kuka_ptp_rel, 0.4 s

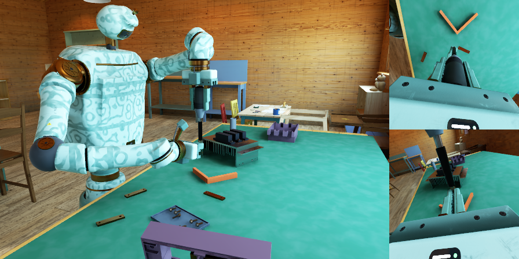R joints 46 45 -54 99 143 -45 -69, 499 -69 159, 17 97 -15, 99 -17 0, 4. L joints 113 -2 -88 69 142 -120 18, 500 -59 297, 0 1 -100, 100 -9 0, 37. Torso joints 278. Base. Camera 880 -937 445, -40 88 -23, 91 41 -1

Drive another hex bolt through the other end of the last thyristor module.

R: GRIP(0.0)
L: PTP_REL {A1 -0.92, A2 -0.05, A3 0.48, A4 0.11, A5 -0.89, A6 -0.23, A7 -2.23}
L: GRIP(27.3)
